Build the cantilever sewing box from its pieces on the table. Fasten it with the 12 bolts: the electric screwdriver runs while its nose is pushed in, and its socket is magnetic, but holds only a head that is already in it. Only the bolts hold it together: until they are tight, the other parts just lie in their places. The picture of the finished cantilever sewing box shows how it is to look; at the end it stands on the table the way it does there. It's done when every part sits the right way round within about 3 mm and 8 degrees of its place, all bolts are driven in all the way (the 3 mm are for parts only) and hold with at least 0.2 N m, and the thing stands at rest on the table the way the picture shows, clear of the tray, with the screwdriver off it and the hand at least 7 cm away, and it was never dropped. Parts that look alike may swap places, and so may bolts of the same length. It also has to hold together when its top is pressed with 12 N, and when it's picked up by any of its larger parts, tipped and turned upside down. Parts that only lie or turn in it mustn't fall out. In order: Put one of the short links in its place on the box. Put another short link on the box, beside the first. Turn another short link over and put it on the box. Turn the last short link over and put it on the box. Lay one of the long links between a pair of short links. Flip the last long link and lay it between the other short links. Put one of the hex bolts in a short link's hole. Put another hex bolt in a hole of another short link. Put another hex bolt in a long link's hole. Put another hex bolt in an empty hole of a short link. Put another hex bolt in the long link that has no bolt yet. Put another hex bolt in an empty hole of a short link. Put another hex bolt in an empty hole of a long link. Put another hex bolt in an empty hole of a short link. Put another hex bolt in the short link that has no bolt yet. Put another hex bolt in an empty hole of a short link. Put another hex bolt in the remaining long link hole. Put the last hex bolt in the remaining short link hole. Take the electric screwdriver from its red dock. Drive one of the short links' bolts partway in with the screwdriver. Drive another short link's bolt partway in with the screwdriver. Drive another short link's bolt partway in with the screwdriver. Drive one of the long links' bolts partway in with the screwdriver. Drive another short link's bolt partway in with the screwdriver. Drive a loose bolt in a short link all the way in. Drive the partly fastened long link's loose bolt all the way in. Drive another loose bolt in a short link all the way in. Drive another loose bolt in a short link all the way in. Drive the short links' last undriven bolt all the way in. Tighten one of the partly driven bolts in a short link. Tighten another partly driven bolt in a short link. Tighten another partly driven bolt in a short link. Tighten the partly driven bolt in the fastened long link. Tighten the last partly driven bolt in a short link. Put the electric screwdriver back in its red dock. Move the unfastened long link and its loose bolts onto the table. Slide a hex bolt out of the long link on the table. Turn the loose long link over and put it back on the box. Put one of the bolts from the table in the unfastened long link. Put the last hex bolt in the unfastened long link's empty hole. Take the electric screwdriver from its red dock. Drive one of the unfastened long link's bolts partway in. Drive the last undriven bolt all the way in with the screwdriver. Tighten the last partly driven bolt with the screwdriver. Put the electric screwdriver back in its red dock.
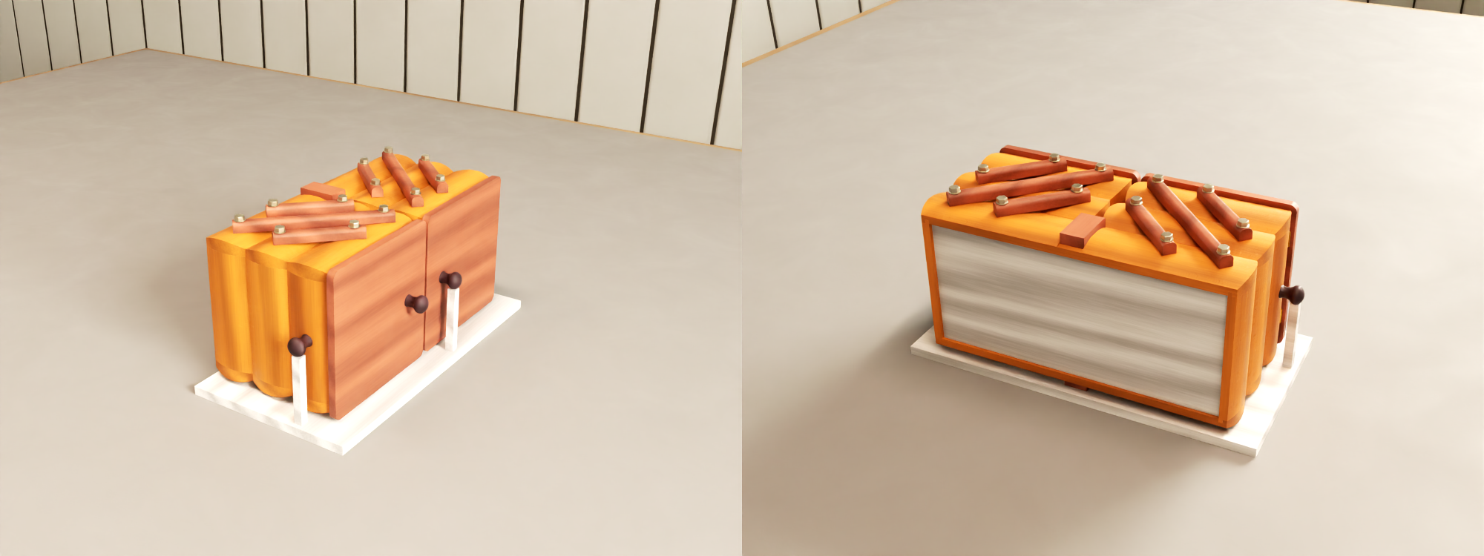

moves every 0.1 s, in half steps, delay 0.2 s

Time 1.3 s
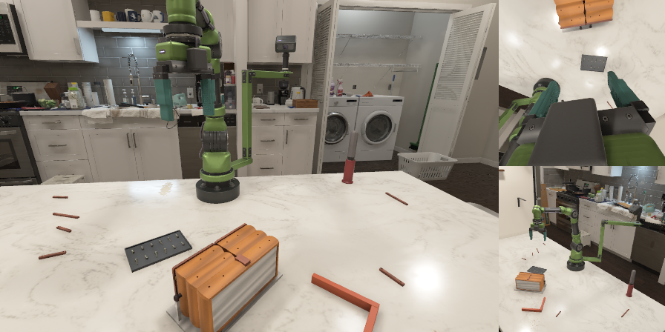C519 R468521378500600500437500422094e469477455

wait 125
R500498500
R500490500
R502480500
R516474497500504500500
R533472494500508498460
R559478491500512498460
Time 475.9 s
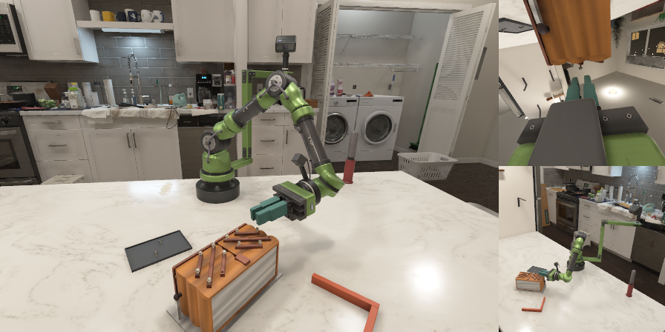C519 R500569365414517453548501412019e521504438

R434496529513542463500
R429504534510542464500
R427510536507542462500
R425514536503542461500
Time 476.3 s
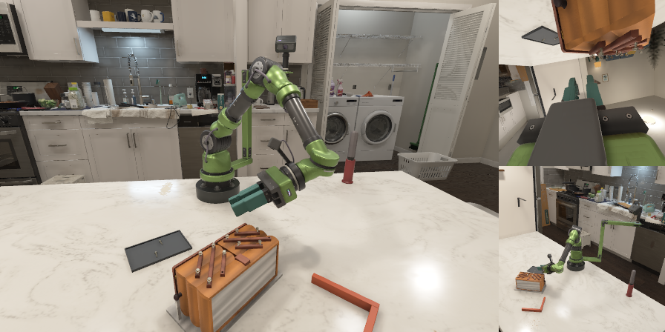C519 R486568371412545484518500402020e508495435

R421518537499542462500
R423524535497542462500
R425528532495542460500
R425532534491542461500
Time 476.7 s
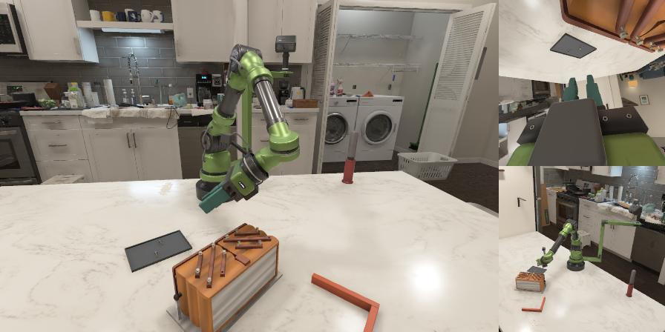C519 R469573379428569510487500401020e493488434

R425534534489542463500
R429538534485542464500
R431544533481542465500
R434552530480540467500
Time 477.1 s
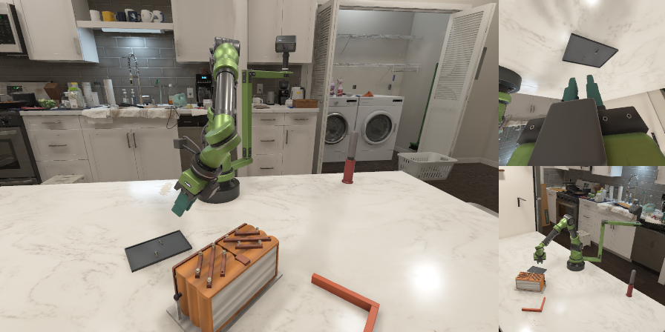C519 R454579385453585521460500409020e483484436

R438562528478540469500
R453566521479534475500
R470564514483528483500
R485552507488518488500
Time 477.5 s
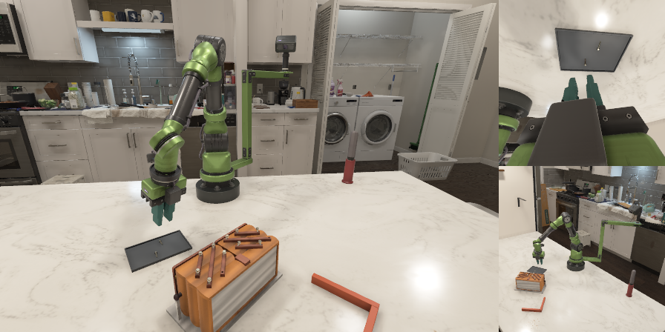C519 R440593392483597516432500427020e470483435

R494536501493510493500
R498524500
R500516500
R500508500
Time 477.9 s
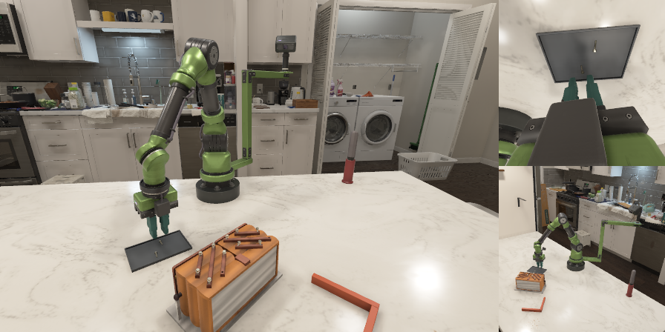C519 R438602393490599511425500434020e467485431

R500502500498500500500
hold
hold
hold
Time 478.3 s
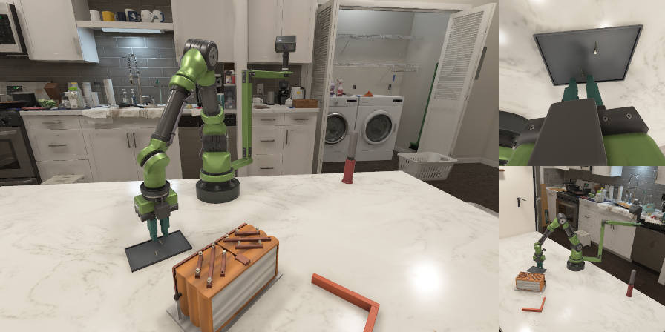C519 R438603393490599510425499434020e467486430

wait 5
R498502498500500500494
R497504494
R497508494
R498510498500500500504
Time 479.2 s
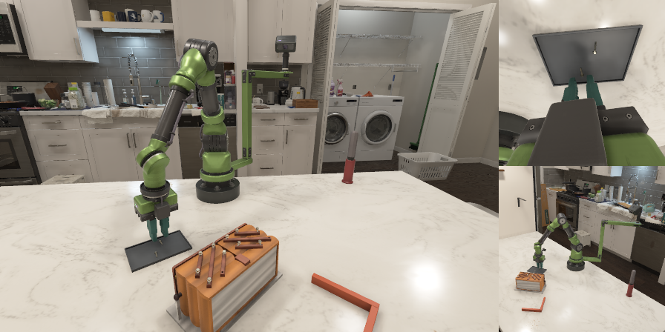C519 R437604393490599510425499434020e467486430

R498510502
R500508502
hold
R500502500
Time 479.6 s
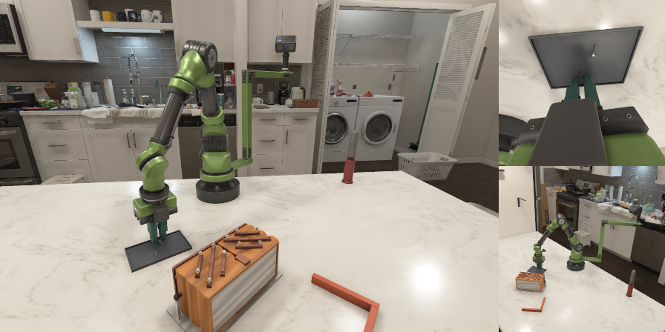C519 R437606393490599510425499434014e466487428

R500500500500500500486
hold
hold
hold
hold
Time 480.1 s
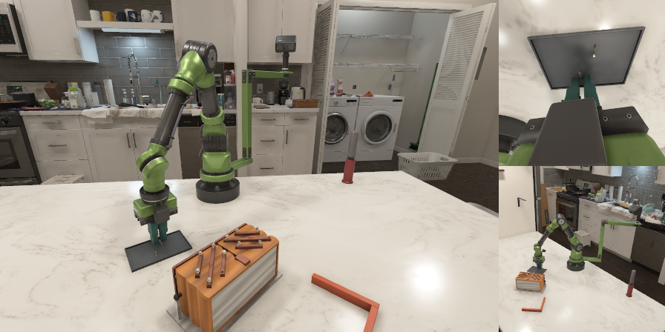C519 R437606393490599510425499434007e466487428

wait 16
R500494500
R500484500
R502468498504496501500
R505454495507492507500
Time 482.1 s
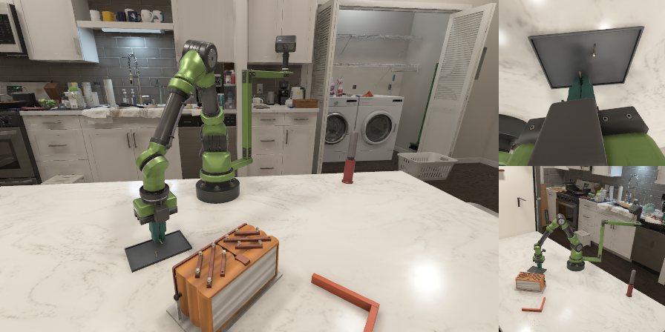C519 R437604393490599510425499434006e467486429

R519438490513484514500
R536424483520476519500
R550424474523472524500
R561432468522470529500
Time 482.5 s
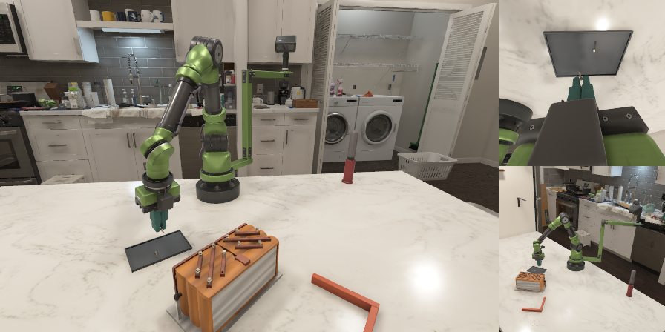C519 R440593391482597516431500427006e470484433

R570442463520468531500
R576448458520468531500
R579456455518468533500
R579462457514466534500
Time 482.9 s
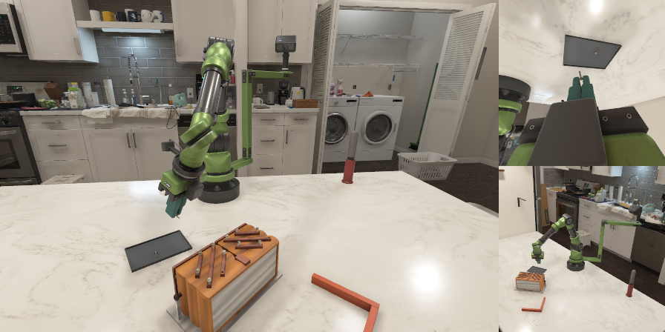C519 R456577382454586524453499412006e482485434

R583468456513466536500
R589470453511466537500
R591476453509466539500
R591480453507464539500
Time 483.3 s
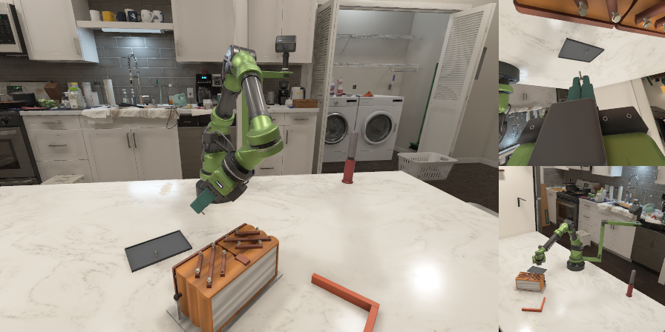C519 R471570374431570518473499404006e493490430

R589484451504462542500
R589488451500462543500
R589496451498462543500
R587502451496462543500
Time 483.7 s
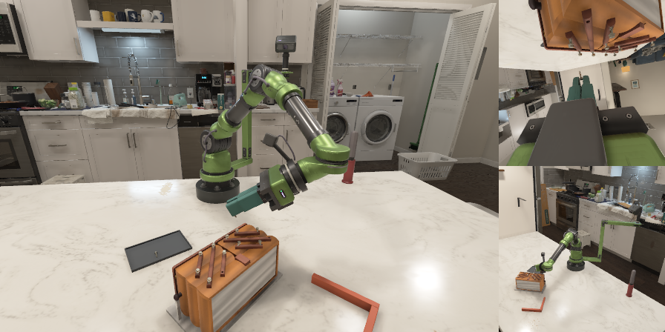C519 R491566363411546499501499400006e511503427

R570508461491464540500
R552514472490468534500
R531518482492476524500
R515518491495484515500
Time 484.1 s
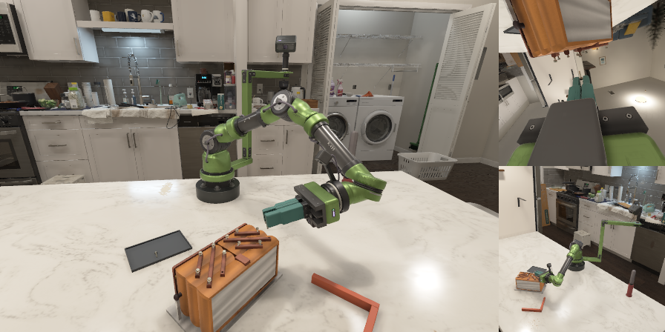C519 R508566354405516473528499404006e526519428

R504514497
R500510500500498502500
R498506498
hold
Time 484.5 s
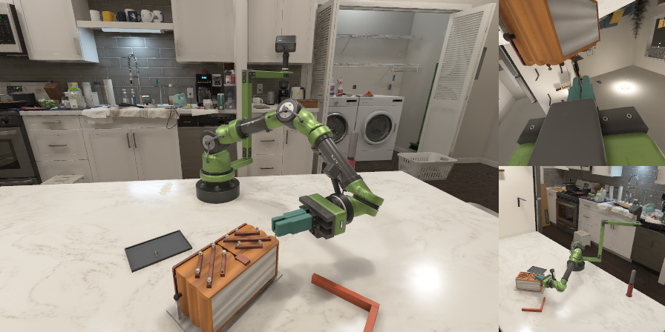C519 R511570353407505463537499407006e530525430

hold
hold
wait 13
R499502506
R495504515
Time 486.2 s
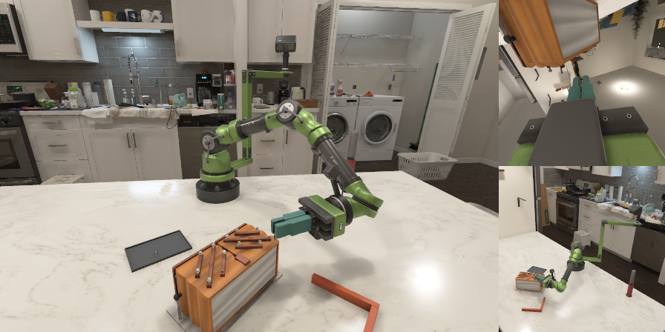C519 R511570352407505463537499407006e530525430

R492506522
R491508526
R492508522
R496508513
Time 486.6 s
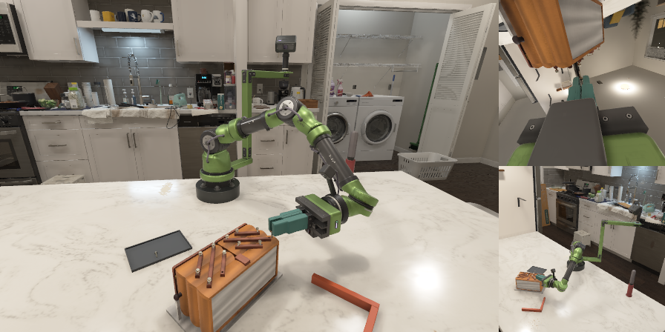C519 R509571357407505463537499407006e530523432

R499508504
R500508502
R500506500
hold
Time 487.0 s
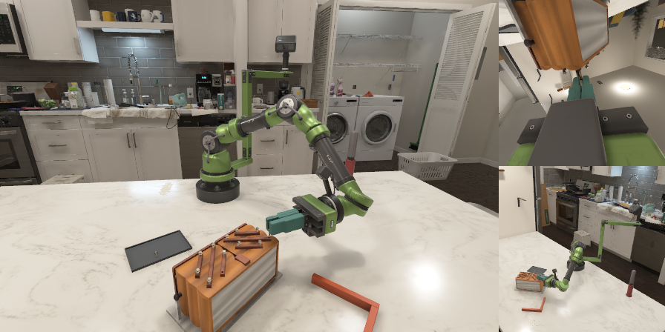C519 R509573358407505463537499407006e531522433

hold
R498500498
R500500498
R502500498
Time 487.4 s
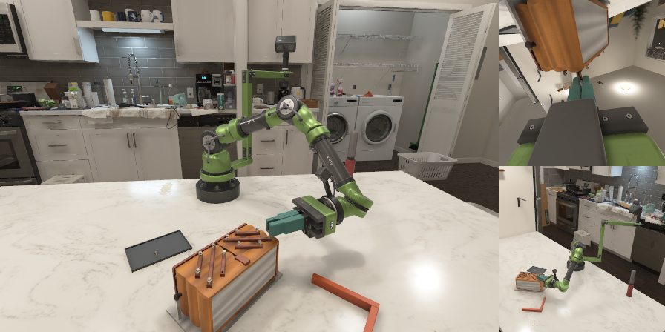C519 R509574358407505463537499407006e531523433

R502500500
R502500502
R501500504e495496497
R499500504
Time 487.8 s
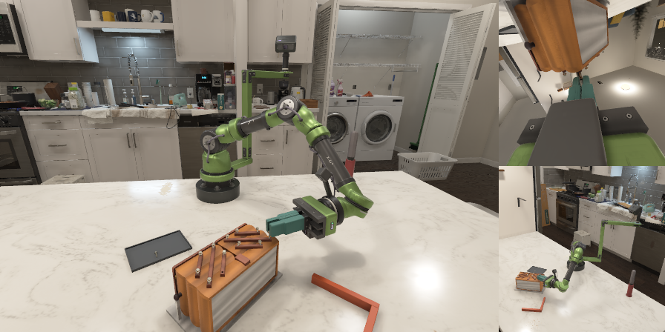C519 R509574358407505463537499407006e531523433

R496500501
R496502499
R497502496
R501500496
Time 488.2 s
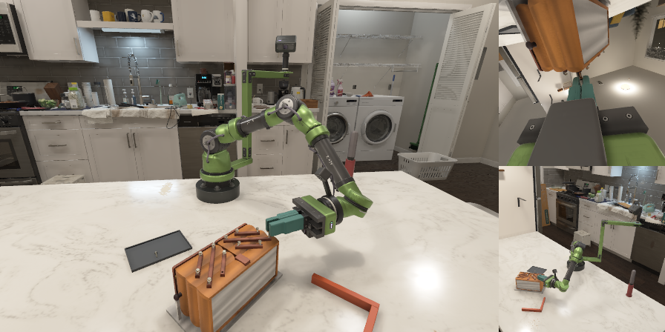C519 R509574358407505463537499407006e530522432

hold
R500500502
hold
hold
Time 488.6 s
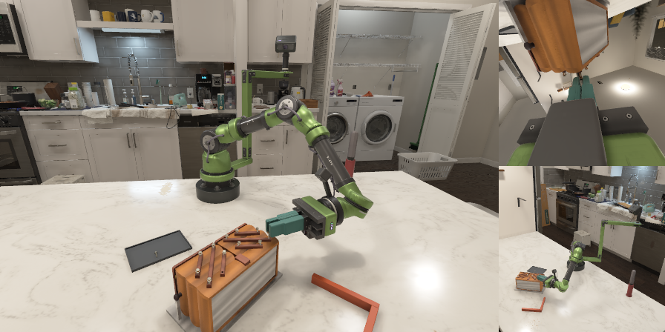C519 R509574358407505463537499407006e530523432

hold
hold
hold
hold
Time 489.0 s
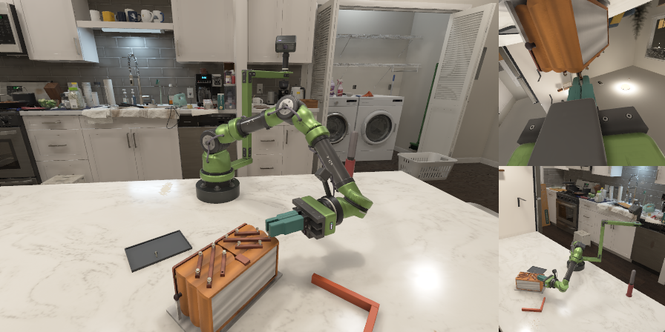C519 R509574358407505463537499407006e530523432

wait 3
R500502502
R502506502
hold
R500504500
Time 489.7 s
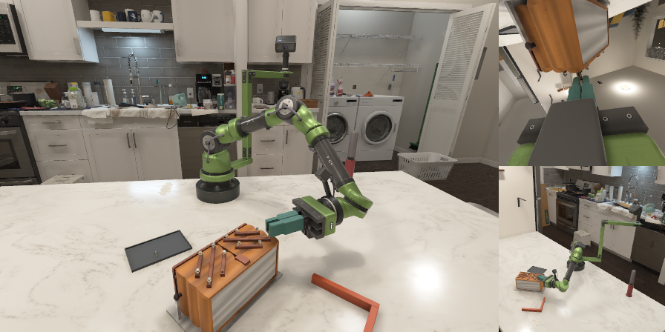C519 R509574358407505463537499407006e530523432

R500504498
R500506500
hold
hold
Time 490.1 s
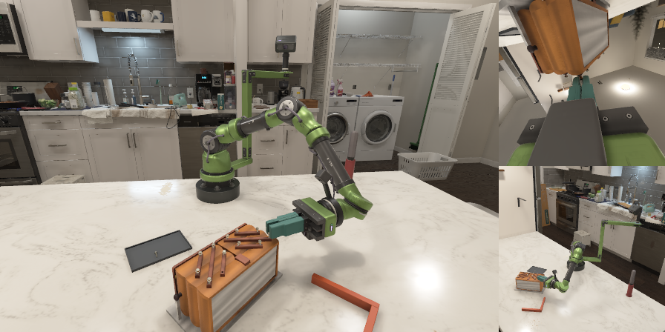C519 R509575358407505463537499407006e530524431

R498500500
R498500498
hold
R502500498
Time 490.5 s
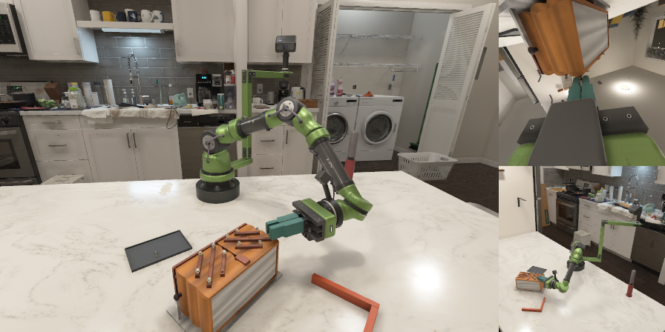C519 R509575358407505463537499407006e530524432

R502502500
R502502502
R501502504
R499500504
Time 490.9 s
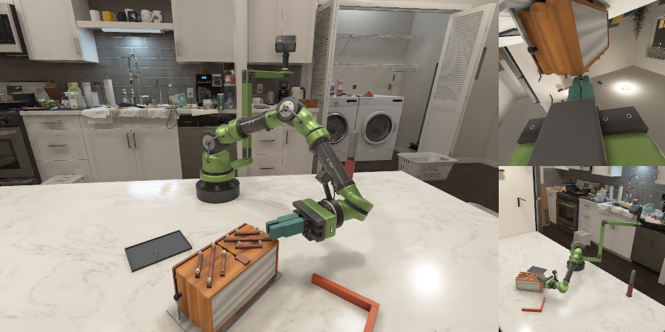C519 R509575358407505463537499407006e531524431

R498500502
R500502500
hold
hold
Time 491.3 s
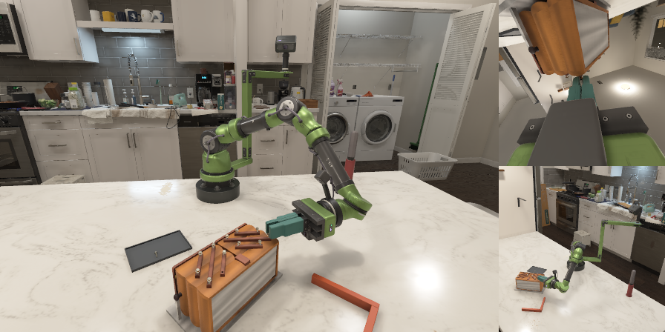C519 R509575359407505463537499407006e530523432

hold
hold
hold
hold
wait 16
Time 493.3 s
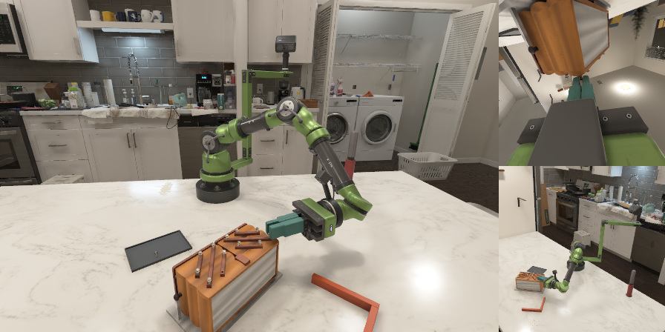C519 R509575359407505463537499407006e531524432

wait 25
R500502500500500500515
R500502500500500500505
hold
hold
hold
hold
R500494498
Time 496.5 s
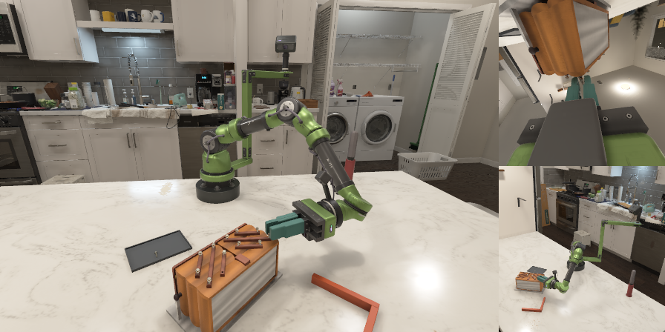C519 R509576359407505463537499407011e531524432

R502482498
R502478498501504496500
R500482500504514489500
R494486501505528483500
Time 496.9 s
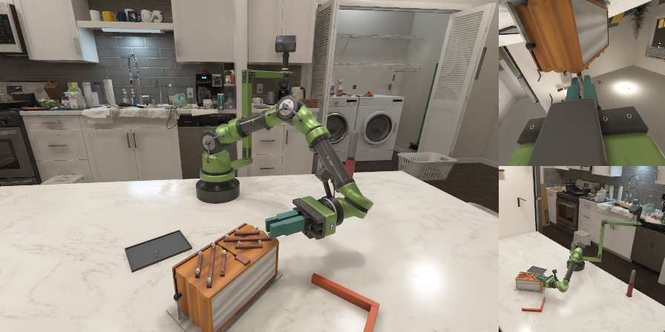C519 R509573358407506464536499407011e530522432

R490486502505540475500
R487488505504546469509
R481490506504548467500
R479492506500548467500
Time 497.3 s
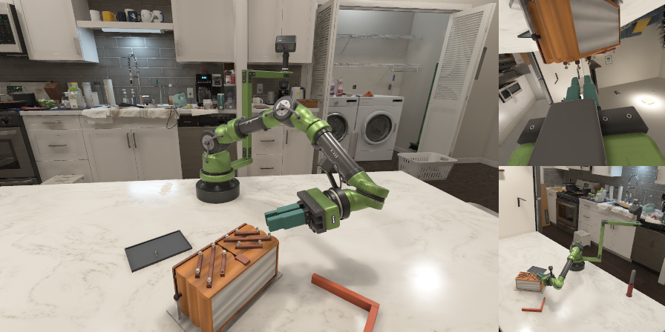C519 R508570359403522486514499401011e528523428

R477494506496548468500
R477496506495548471500
R477496506493548471500
R475498507489550472500
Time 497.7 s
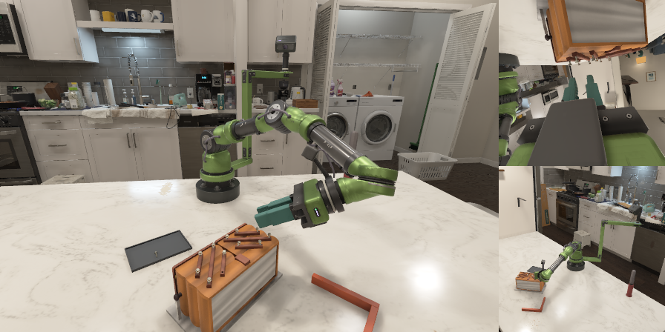C519 R502568360415548524473499404020e519526416

R473498507485550474500
R471498507483550477500
R469502508484552479500
R469502508482552481500
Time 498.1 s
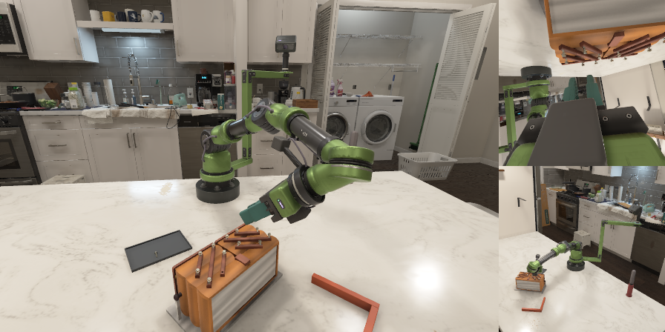C519 R497568362440566545439499421020e510522410

R469502508481552483500
R469502508479554486500
R471502509480554490500
R471502509480554493500
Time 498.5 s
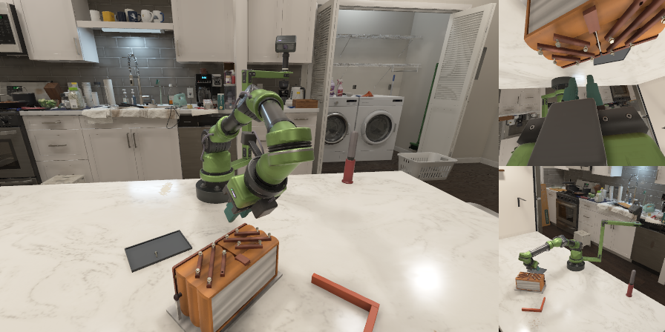C519 R491568363466578553415499447020e503516410

R467504508483556495500
R465506509485556497500
R463508509486556499500
R463508511488556500500
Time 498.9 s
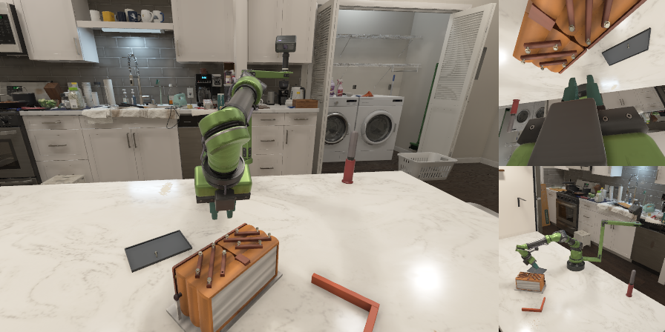C519 R483569366495587549400499492020e498507413

R465508511490558502500
R467508510494558501500e501496504
R465510509496558501500
R463510509498556500500
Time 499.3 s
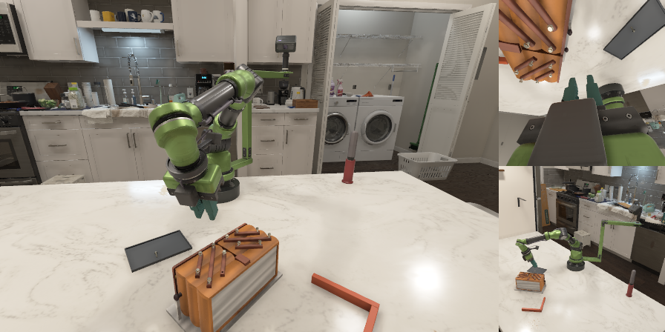C519 R475571368515590540406500535020e497504415

R463510511502558500500
R465512511504558497500
R463514509505556495500e489512484
R463516509505556493500
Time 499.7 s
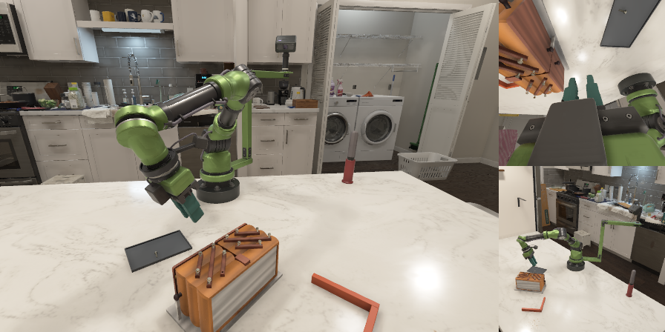C519 R468573370529590532427500568020e495504414

R465516509506558491500
R467516510506556487500
R467518510505556485500
R465520511503556483500e476518478
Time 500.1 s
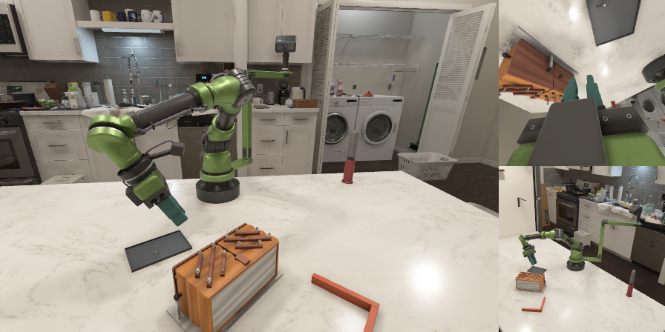C519 R459577372548586517467500595020e490507409

R467520510503554481500
R467520510500552480500
R469520508498552478500
R471522505496554478500
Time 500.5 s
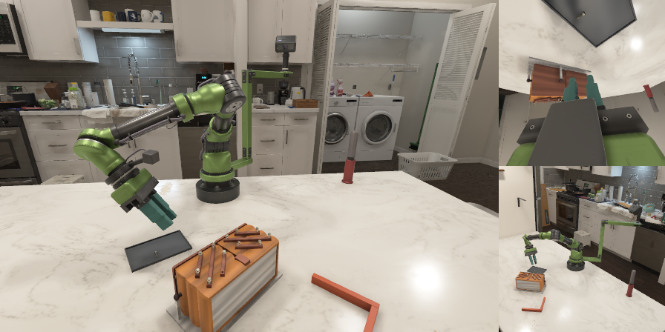C519 R452581374563578495509500600020e484511405

R472524505492554479500
R475526507490552477500e474524482
R477528506488552478500
R478532504484552479500
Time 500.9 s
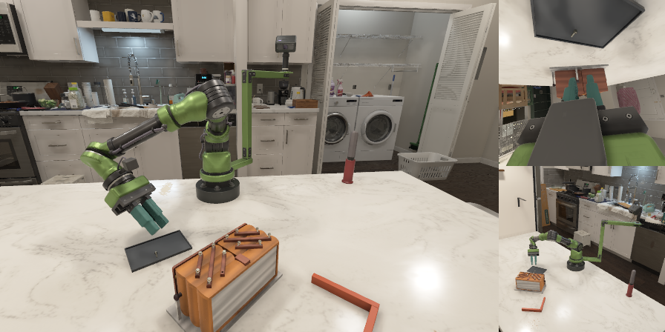C519 R446586375567567468543500590020e479513402

R478534504482550479500
R481536506483548483500
R489534504483542487500e468518492
R494530503486534490500
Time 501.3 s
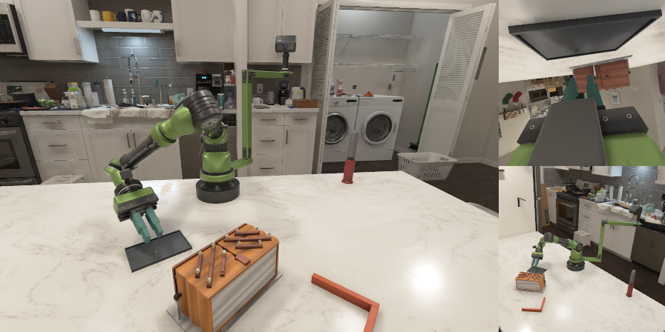C519 R441594376556548432577500563020e470521398

R496524501489524494500
R498520500493514497500
R502516500
R502512502
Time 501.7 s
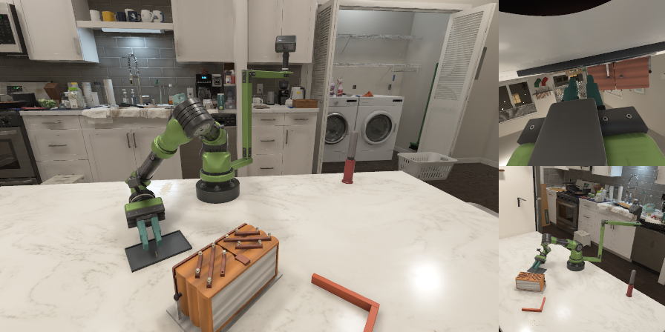C519 R440600376543539419588500547020e466524396

hold
R500502500
hold
hold
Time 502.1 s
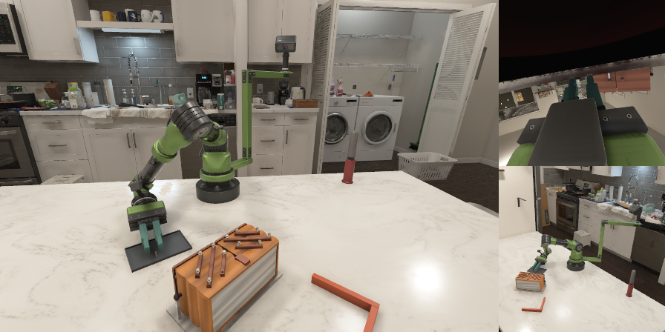C519 R440601377543539419588500547020e465525396

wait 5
R500500500500500498494
R502502502500498498500
R505506503500496500500
R504510501500498502504
R502510500
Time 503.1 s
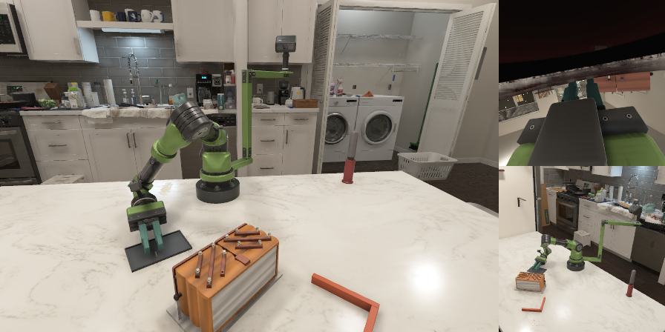C519 R441601377544539419588499548020e464525396

R500508500
hold
hold
R500500500500500500486
